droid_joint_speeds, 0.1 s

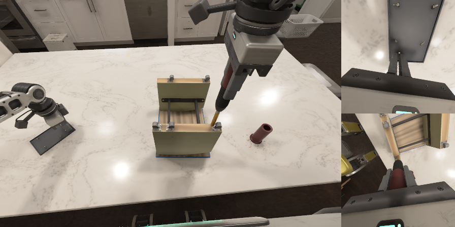R joints 104 45 -82 123 -72 99 -2, 335 -144 1096, 0 0 -100, 99 -14 0, 30. L joints 51 54 -69 68 73 -71 -40, 470 415 777, 0 0 -100, 79 62 0, 6. Torso joints 443. Base. Head -4 53. Camera 114 -5 1308, 60 -4 -80, -7 -100 0

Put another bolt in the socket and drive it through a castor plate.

[-0.02, 0.00, -0.02, 0.00, -0.03, -0.02, -0.01, 0.82, -0.01, -0.03, 0.00, -0.05, 0.00, 0.02, -0.02, 0.93, -0.001, 0.000, 0.000, 0.00, 0.00, 0.00]
